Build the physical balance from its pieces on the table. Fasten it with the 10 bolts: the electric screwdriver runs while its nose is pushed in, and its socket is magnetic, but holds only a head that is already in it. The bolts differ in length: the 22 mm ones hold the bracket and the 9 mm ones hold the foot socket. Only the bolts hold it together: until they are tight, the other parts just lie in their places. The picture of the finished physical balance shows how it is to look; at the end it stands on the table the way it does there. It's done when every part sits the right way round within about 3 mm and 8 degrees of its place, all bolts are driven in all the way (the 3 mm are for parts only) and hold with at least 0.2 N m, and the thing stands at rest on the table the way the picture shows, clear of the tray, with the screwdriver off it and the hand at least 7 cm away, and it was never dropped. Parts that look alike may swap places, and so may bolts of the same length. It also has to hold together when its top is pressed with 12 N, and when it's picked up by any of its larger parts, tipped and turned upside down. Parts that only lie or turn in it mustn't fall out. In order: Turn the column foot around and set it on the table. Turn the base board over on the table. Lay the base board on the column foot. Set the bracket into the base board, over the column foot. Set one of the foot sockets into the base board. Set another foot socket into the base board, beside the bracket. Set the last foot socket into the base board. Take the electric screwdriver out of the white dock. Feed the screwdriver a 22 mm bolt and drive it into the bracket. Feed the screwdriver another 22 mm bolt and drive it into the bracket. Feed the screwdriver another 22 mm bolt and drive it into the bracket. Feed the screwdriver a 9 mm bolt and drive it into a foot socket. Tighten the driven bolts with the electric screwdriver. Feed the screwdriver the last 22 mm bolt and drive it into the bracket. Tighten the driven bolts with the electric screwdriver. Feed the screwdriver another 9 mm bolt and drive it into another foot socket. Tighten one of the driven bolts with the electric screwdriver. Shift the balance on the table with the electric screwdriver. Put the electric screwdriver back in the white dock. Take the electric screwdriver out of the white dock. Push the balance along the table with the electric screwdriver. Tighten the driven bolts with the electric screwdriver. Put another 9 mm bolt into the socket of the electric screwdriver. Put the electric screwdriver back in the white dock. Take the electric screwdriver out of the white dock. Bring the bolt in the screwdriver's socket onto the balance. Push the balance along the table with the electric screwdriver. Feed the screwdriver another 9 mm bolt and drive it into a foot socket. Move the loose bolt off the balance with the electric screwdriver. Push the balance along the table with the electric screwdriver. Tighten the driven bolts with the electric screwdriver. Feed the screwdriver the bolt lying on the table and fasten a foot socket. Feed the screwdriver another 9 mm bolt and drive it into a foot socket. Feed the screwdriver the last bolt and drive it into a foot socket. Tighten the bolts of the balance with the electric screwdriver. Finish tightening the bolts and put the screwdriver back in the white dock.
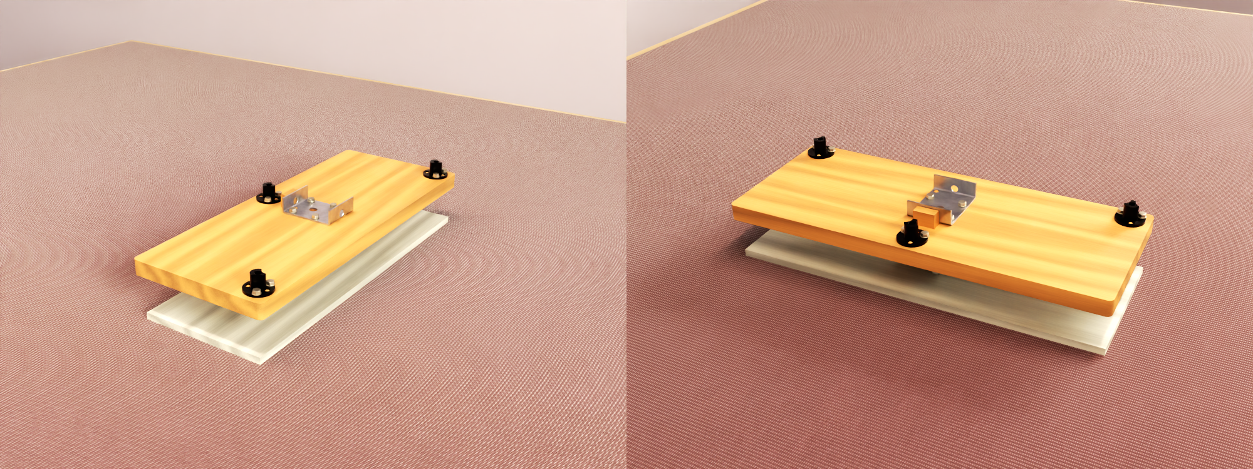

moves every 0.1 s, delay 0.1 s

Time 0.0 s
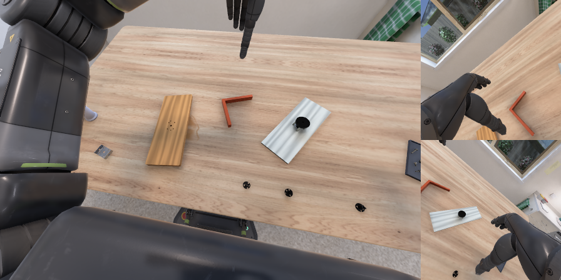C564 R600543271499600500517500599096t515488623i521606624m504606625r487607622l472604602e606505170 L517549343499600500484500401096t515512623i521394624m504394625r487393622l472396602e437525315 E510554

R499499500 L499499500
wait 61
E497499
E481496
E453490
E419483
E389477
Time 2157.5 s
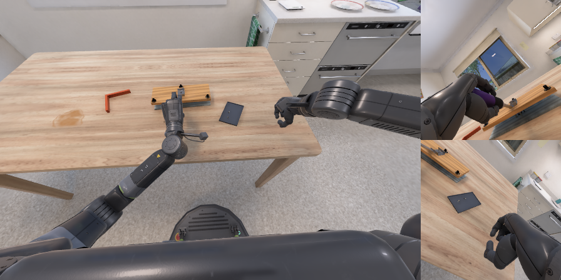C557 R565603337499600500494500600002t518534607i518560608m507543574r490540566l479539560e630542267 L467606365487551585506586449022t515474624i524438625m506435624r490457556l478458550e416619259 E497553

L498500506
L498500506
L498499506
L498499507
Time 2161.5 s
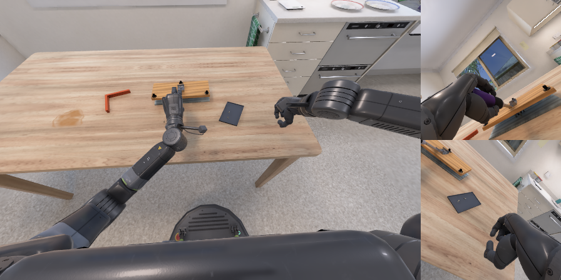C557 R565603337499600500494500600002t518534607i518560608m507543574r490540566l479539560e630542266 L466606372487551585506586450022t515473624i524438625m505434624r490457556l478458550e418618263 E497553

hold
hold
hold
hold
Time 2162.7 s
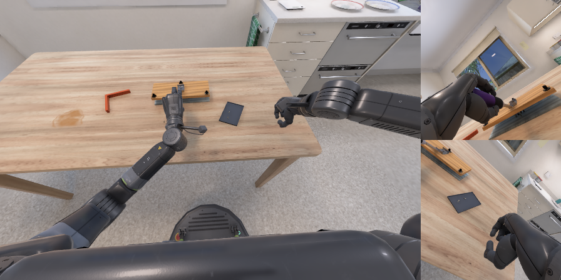C557 R565603337499600500494500600002t518534607i518560608m507543574r490540566l479539560e630542266 L466606372487551585506586450022t515473624i524438625m505434624r490457556l478458550e418618263 E497553

hold
hold
hold
hold
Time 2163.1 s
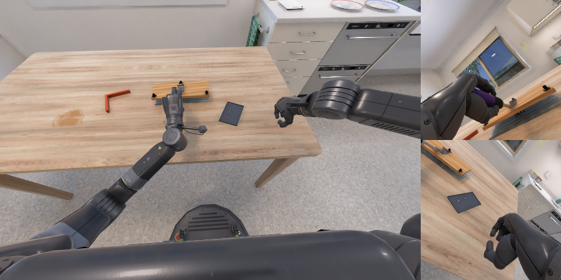C557 R565603337499600500494500600002t518534607i518560608m507543574r490540566l479539560e630542266 L466606372487551585506586450022t515473624i524438625m505434624r490457556l478458550e418618263 E497553

hold
hold
hold
hold
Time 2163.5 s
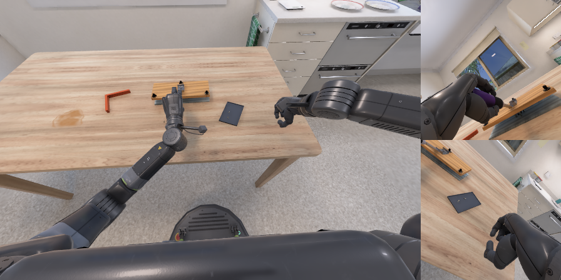C557 R565603337499600500494500600002t518534607i518560608m507543574r490540566l479539560e630542266 L466606372487551585506586450022t515473624i524438625m505434624r490457556l478458550e418618263 E497553

L499498500
hold
L498497502
L498498503
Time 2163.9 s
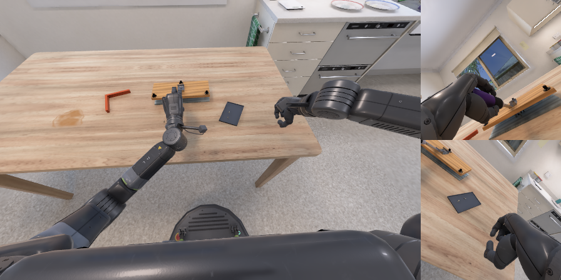C557 R565603337499600500494500600002t518534607i518560608m507543574r490540566l479539560e630542267 L466606372487551585506586450022t515473624i524438625m505434624r490457556l478458550e418618263 E497553

L498498505
L499498506
L498498506e498497506
L498498506
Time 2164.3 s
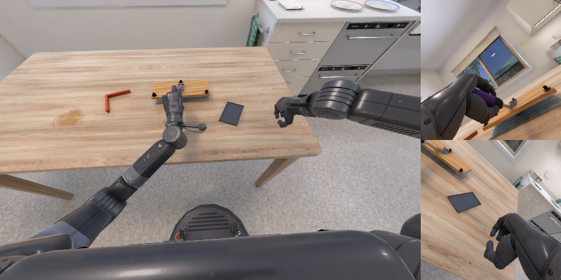C557 R565603337499600500494500600002t518534607i518560608m507543574r490540566l479539560e630542267 L466606375487551585506586449022t515473624i524438625m505434624r490457556l478458550e419617265 E497553

L498499506
L499499506
L499499505
L498499505
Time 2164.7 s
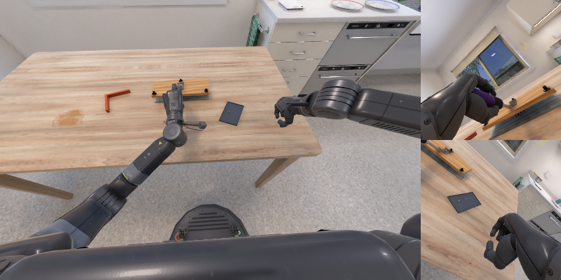C557 R565602337499600500494500600002t518534607i518560608m507543574r490540566l479539560e631542267 L466606377487551585506586449022t515473624i523438625m505434624r490457556l478458550e419616266 E497553

L497499506
L497498506
L498498507
L499499507
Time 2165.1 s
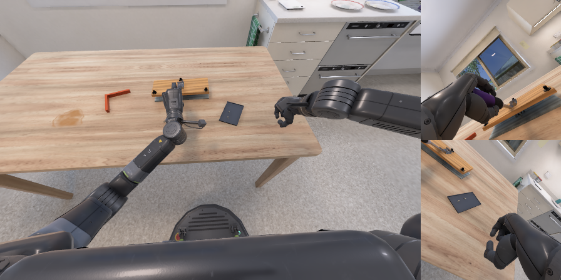C557 R565602337499600500494500600002t518534607i518560608m507543574r490540566l479539560e630542267 L465606379487551585506586449022t515473624i523438624m505434624r490457556l478458550e419616268 E497553

L499499506
L499499506
L499498506
L499498506m501509497
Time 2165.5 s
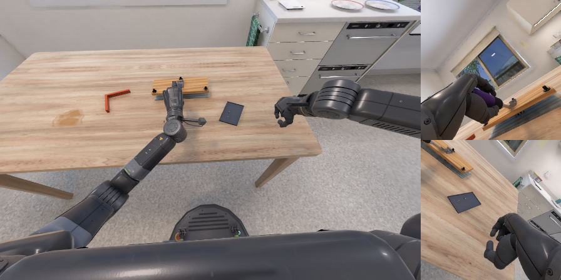C557 R565602337499600500494500600002t518534607i518560608m507543574r490540566l479539560e630542267 L465606382487551585506586449022t515473624i523438624m505434624r490457556l478458550e420615270 E497553

L498498506
L498499506
L498499505
L499499505
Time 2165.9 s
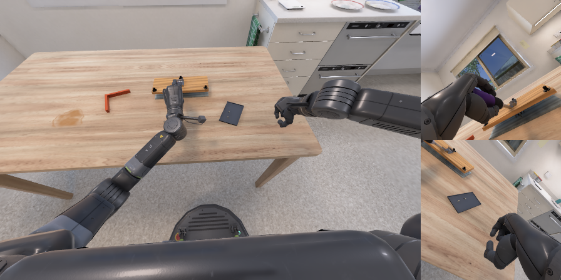C557 R565602337499600500494500600002t518534607i518560608m507543574r490540566l479539560e630542267 L465606384487551585506586449022t515473624i523438624m507434624r490457556l478458550e421615271 E497553

L499498506
L499498506
L499499506i499505499
L499499505
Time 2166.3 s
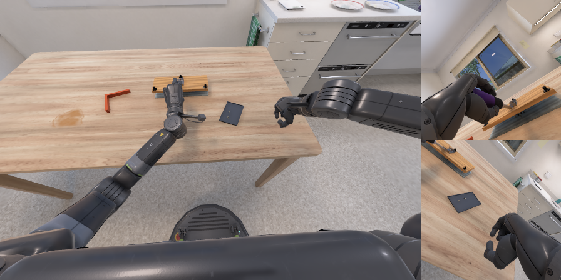C557 R565602337499600500494500600002t518534607i518560608m507543574r490540566l479539560e630542267 L465606386487551585506586449022t515473624i523438624m507434624r490457556l478458550e422614272 E497553

L498499505
L498499506t502475491i499505498
L499499506
L499499506t502476492
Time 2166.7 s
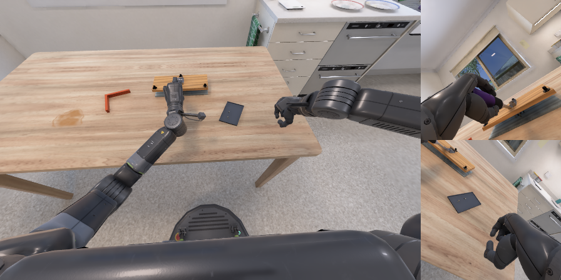C557 R565602337499600500494500600002t518534607i518560608m507543574r490540566l479539560e630542267 L464606388487551585506586449022t515473624i523439625m507434624r490457556l478458550e422613273 E497553

L499499506m499509497
L498499506
L498498506
L498498506
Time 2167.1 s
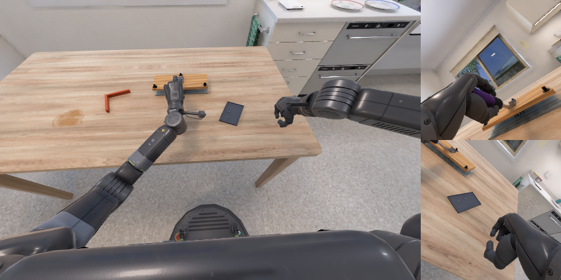C557 R565602337499600500494500600002t518534607i518560608m507543574r490540566l479539560e630542267 L464606390487551585506586449022t515473624i523438624m506434624r490457556l478458550e423613275 E497553

L498498506e499495505
L498498506i499504499
L498498506
L499498505
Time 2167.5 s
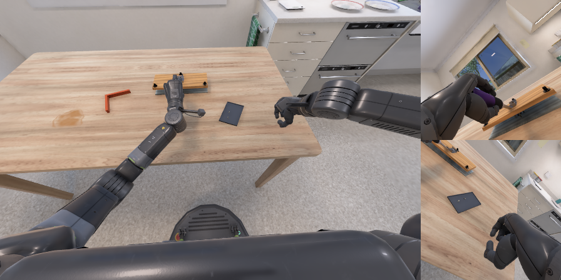C557 R565603337499600500494500600002t518534607i518560608m507543574r490540566l479539560e630542267 L464606393487551585506586449022t516473624i523438625m506434625r490457556l478458550e423611277 E497553

L500498505
L499498505t501475491
L499498506
L498498506
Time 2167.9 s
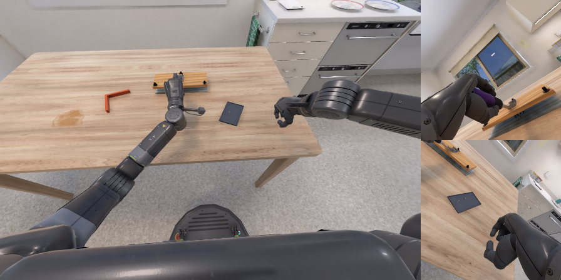C557 R565603337499600500494500600002t518534607i518560608m507543574r490540566l479539560e630542267 L464606395487551585506586449022t516473624i523438625m506434625r490457556l478458550e424611278 E497553

L498499506t501476492
L498498506
L499498506
L499498506
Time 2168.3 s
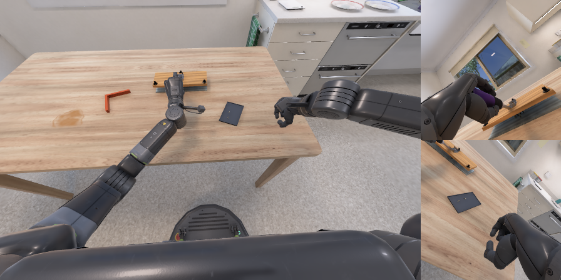C557 R565603337499600500494500600002t518534607i518560608m507543574r490540566l479539560e630542267 L464606398487551585506586449022t515473624i523438625m506434625r490457556l478458550e426609280 E497553

L499499505t501476491
L499499505
L499498505
L499498506
